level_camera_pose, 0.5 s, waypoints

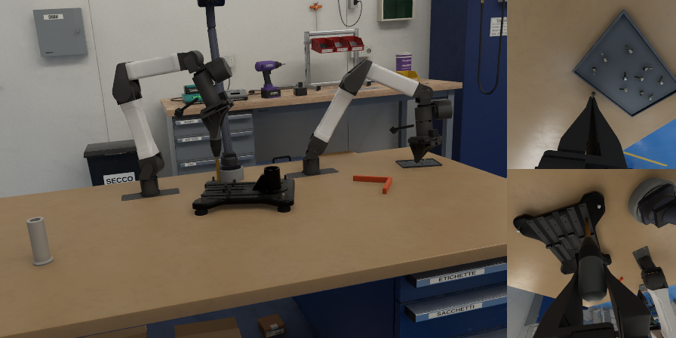R -146 282 1536, 38 92 -6, 16 0 99, 37. L 580 458 1703, 5 99 -12, 87 2 50, 1. Camera 1251, -2 26 97, 100 6 0
R464571634538592494516500599037 L645614676505599488587502550001

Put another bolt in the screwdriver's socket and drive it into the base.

R463571634539592493516500599027 L638613650502597477580513559000
